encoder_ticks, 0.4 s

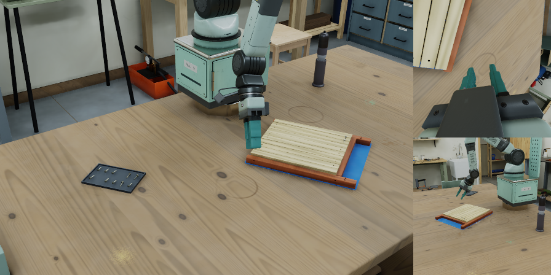R joints 4 49 -15 138 -2 -39 -76, 392 -189 90, 48 -28 -83, 77 -32 55, 32. Camera 1258 -960 778, -71 50 -50, 58 82 0
2099,2602,1873,3620,2024,1609,1187,32

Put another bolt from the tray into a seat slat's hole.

2137,2673,1754,3617,1929,1481,1047,32
